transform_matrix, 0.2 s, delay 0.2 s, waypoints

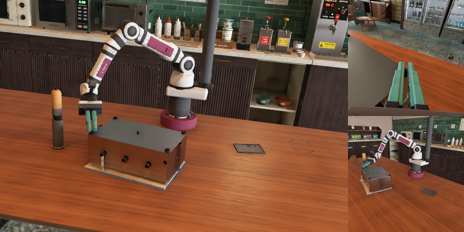R 486 -230 897, 88 41 -24, 42 -91 1, 6. Camera 1500 181 1355, -93 -13 -35, -16 98 8
matrix: 0.216 0.424 0.879 0.486 0.116 -0.905 0.408 -0.230 0.970 0.014 -0.245 0.897; gripper: 0.006

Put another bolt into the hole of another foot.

matrix: 0.216 0.424 0.879 0.486 0.116 -0.905 0.408 -0.230 0.970 0.014 -0.245 0.893; gripper: 0.000
